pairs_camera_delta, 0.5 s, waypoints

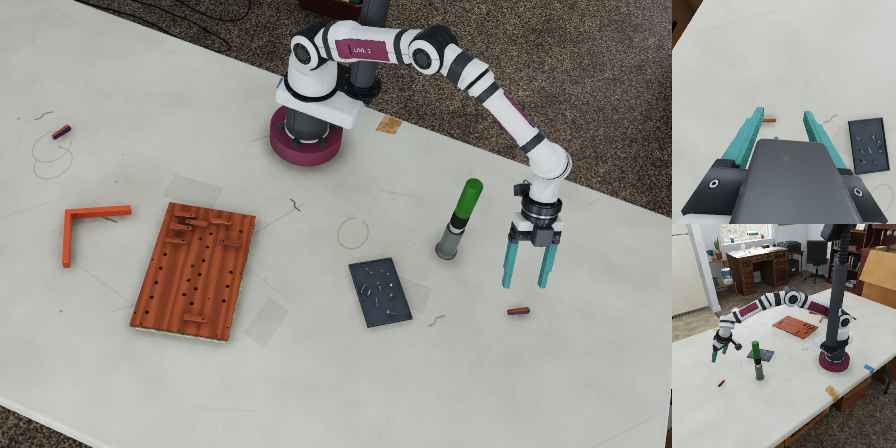R 355 107 1319, -6 88 48, -99 -1 -11, 58. Camera 1255, 11 -57 -82

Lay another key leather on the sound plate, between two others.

position x=+26 y=+45 z=+106 rotation rx=-1.3 ry=-3.3 rz=-3.2
